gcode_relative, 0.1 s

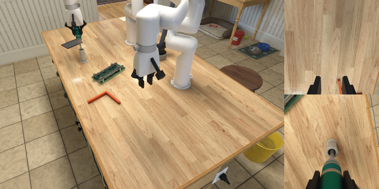R 516 -231 230, 0 0 -100, 95 -31 0, 37. L 423 501 269, 0 0 -100, 100 7 0, 34. Camera 769 1074 771, -38 -65 -66, -87 50 0

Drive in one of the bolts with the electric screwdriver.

T1 G91 G1 X-0.5 Y0.7 Z12.5 A0.0 B0.0 C0.0 S0.0
